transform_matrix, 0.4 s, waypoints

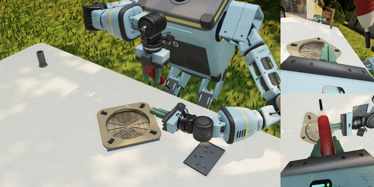R 445 76 265, 0 0 -100, 0 100 0, 36. L 446 85 116, -1 -100 -9, -100 1 0, 2. Base. Camera 1142 545 837, -64 -48 -61, -59 81 -2
right matrix: -1.000 -0.001 -0.001 0.445 -0.001 1.000 0.001 0.076 0.001 0.001 -1.000 0.265; gripper: 0.036
left matrix: -0.001 -1.000 -0.006 0.446 -0.088 0.006 -0.996 0.085 0.996 0.000 -0.088 0.116; gripper: 0.002
base: 0.000 0.000 0.000

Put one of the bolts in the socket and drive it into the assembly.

right matrix: -1.000 0.000 -0.007 0.446 0.000 1.000 0.002 0.076 0.007 0.002 -1.000 0.266; gripper: 0.000
left gripper: 0.000
base: -0.001 -0.058 -0.001
